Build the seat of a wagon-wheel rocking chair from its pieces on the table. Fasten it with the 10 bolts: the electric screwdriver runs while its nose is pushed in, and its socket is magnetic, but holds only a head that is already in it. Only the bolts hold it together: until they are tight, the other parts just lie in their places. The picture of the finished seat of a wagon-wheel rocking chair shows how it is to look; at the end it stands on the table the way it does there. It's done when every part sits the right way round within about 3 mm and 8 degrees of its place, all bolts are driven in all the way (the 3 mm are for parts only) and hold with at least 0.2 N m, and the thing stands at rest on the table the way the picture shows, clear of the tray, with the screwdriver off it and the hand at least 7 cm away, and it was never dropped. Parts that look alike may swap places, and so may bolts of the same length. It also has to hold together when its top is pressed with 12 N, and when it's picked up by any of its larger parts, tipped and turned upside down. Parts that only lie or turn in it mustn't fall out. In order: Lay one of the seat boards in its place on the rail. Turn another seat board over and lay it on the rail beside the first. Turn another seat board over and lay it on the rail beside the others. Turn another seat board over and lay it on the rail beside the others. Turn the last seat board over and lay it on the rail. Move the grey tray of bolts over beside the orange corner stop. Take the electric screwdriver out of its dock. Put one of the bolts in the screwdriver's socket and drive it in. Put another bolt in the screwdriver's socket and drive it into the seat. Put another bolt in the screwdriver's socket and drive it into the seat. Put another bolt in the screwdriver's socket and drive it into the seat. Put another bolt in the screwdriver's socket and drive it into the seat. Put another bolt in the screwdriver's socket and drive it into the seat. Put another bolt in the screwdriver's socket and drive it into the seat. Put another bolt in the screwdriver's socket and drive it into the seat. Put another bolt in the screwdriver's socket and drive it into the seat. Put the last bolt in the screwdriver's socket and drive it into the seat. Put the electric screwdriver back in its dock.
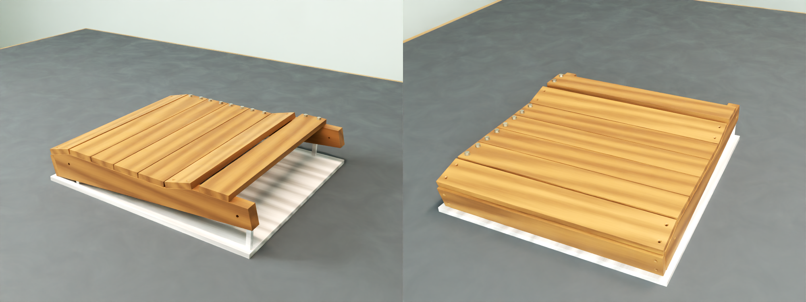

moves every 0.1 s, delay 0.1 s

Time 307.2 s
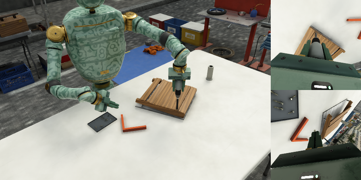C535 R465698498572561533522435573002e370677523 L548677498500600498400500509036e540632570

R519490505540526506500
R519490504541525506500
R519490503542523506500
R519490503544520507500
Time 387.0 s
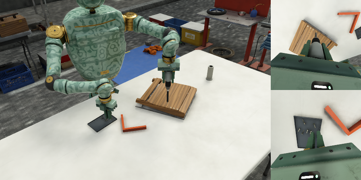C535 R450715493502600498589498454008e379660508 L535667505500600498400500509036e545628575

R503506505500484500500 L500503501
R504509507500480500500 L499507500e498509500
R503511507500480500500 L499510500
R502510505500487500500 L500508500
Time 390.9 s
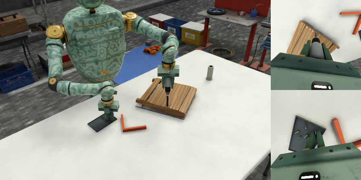C535 R451722496502600499599498484008e381663511 L535676505500600498400500509036e544634576

R500500501 L500505501
R500497501500500499500
R501492501501501498500
R503487501503504496500
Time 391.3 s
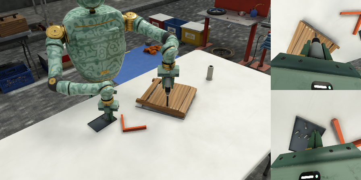C535 R451721497503600499599497484002e380663510 L535676505500600498400500509036e544635576

R507483501505507492500
R512479502507510487500
R516479503510513483500 L500505500
R521480504514515481500
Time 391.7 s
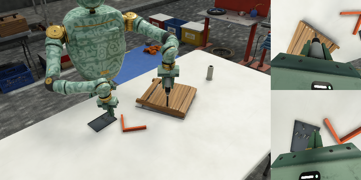C535 R455713497519598506594484471002e377662509 L535676505500600498400500509036e544635576

R525481504516516480500
R527481505518517480500
R526480504519516480500
R525479504521515480500e499515514
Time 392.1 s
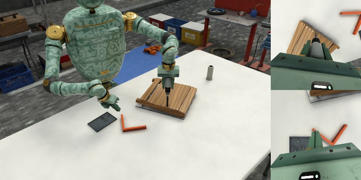C535 R466705499550584520576468443002e373666512 L535676505500600499400500509036e544635576

R525479504522513481500 L500505501
R525479505523512482500
R525479504524511483500
R524480504525510483500
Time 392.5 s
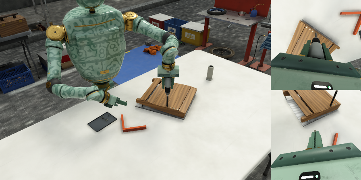C535 R477695500576557532554473420002e374672517 L535676505500600498400500509036e544635576

R523482506525508484500
R524487508523506485500 L500505501
R524491508520504488500
R522496509515503491500
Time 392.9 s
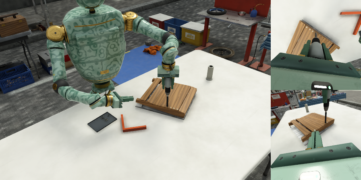C535 R487688502589524538540493409002e380677524 L535676505500600498400500509036e544635576

R518499509509502494500 L500505500
R512500506504501497500
R507501504
R504501502
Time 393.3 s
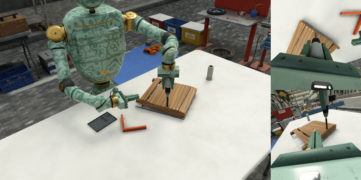C535 R494688505592512538538501407002e387679528 L535677505500600498400500509036e544635576

hold
hold
hold
L500505501
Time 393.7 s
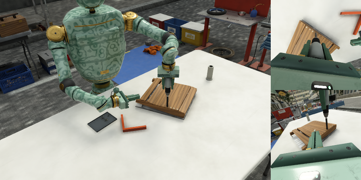C535 R495688505592513538538501407002e388679528 L535677505500600499400500509036e544635576

hold
hold
hold
hold
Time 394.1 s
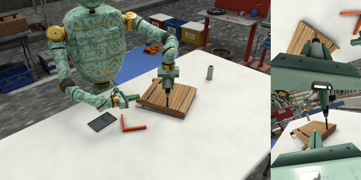C535 R495688505592513538538501407002e388679528 L535677505500600498400500509036e544635576

L500505500
hold
hold
hold
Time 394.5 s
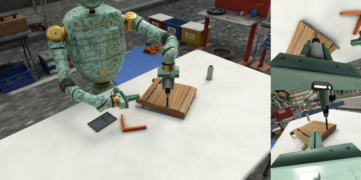C535 R495688505592513538538501407002e388679528 L535677505500600499400500509036e544635576

hold
hold
hold
hold
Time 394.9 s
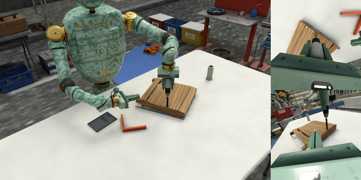C535 R495688505592513538538501408002e388679528 L535677505500600499400500509036e544635576

hold
hold
L500503501
L500501501
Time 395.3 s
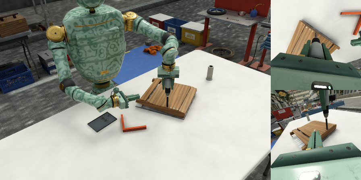C535 R495688505592513538538501407002e388679528 L535677505500600498400500509036e544635576

L500499500
L500498500
L500498500
L500498501
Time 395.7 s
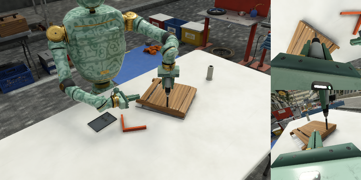C535 R495688505592513538538501407002e388679528 L535676505500600499400500509036e544635576

L499498502
L499497501
L498497500
L499496499
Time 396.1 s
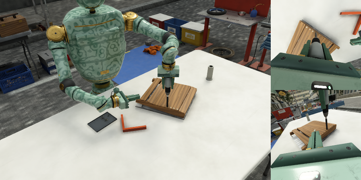C535 R495688505592513538538501408002e388679528 L535676505500600498400500509036e545635576

R499499501 L500496500
L500496501
L500496502
hold
